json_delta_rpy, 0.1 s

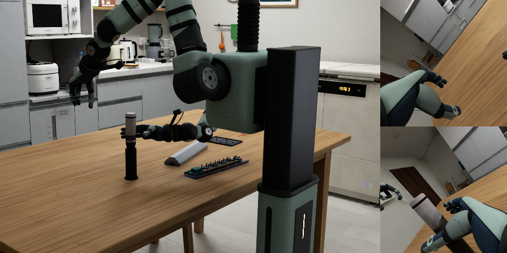R 444 105 922, -1 100 1, 100 1 0, 81, tips 12 -10 103, 18 89 104, 3 89 105, -11 90 102. L 468 293 1049, 0 0 -100, -100 -1 0, 55, tips 13 -6 104, 20 -73 105, 6 -73 105, -9 -34 55. Base. Camera -766 1222 1326, 63 -74 -23, -76 -65 1

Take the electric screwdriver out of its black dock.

{"right": {"position": {"x": -0.9, "y": 10.9, "z": -0.9}}, "left": {"grip": 0.68}}
